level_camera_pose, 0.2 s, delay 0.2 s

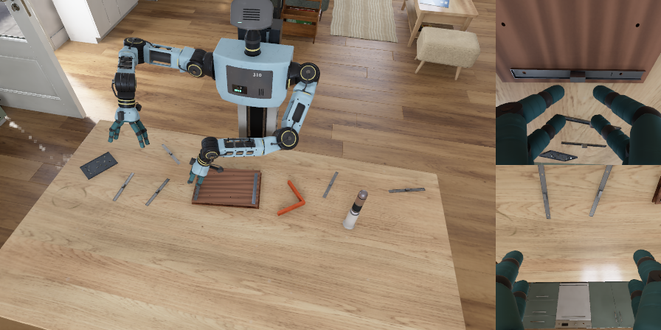R -463 881 851, -10 88 -46, 98 0 -22, 112, tips 19 -66 131, 19 66 131, -19 66 131, -19 -66 131. L -237 1098 831, -40 91 4, -9 0 -100, 29, tips 18 23 131, 19 -22 131, -19 -22 131, -19 22 131. Base. Camera 1166, 0 77 64, 100 1 0
R384720463490588454598500478112t500500500i500500500m500500500r500500500 L441774458460591504491500400029t500500500i500500500m500500500r500500500 B500500500

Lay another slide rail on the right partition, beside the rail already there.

R384720463490589455598500478112 L450761458454589506502508400029m500499500r500499500
